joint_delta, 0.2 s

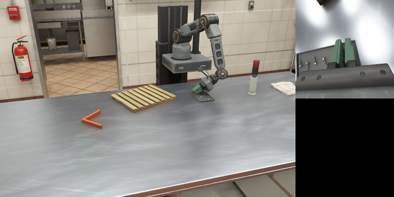R joints -13 60 99 -59 67 -22, 467 -56 25, -12 -83 -54, -99 14 0, 6. Torso joints 496. Base. Camera 1879 -716 638, -89 22 -40, 25 97 -2

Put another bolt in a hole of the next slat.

R498490506505502495494 B500500500
